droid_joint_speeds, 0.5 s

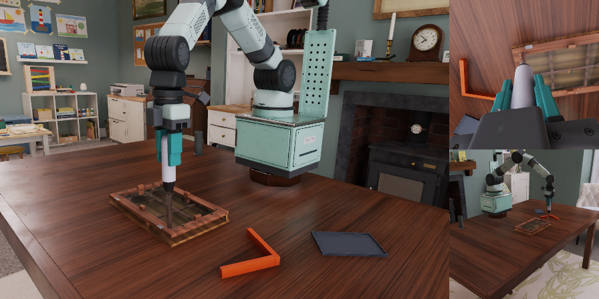R joints -1 48 18 83 -18 51 25, 554 95 201, 0 0 -100, -1 -100 0, 31. Camera 949 649 395, -70 -67 -25, -70 71 3

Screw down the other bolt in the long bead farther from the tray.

[-0.01, 0.02, -0.01, 0.00, 0.00, -0.02, 0.00, 1.00]
